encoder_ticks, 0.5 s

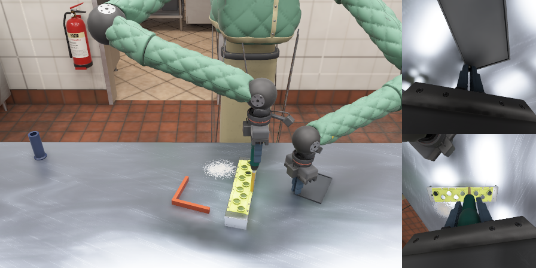R joints 80 34 -101 103 -103 74 -18, 730 -65 201, 0 3 -100, 100 -1 0, 34. L joints 52 34 -84 97 57 -78 2, 688 91 19, 0 -1 -100, 89 45 0, 7. Torso joints 848. Base. Camera 1618 -223 877, -83 -1 -56, -1 100 0
2955,2436,898,3222,880,2891,1842,34,2644,2439,1087,3152,2694,1160,2066,7,848,0,0,2048

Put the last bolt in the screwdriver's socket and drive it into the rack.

2965,2437,889,3226,884,2885,1845,0,2645,2439,1087,3153,2695,1158,2067,8,845,0,0,2048
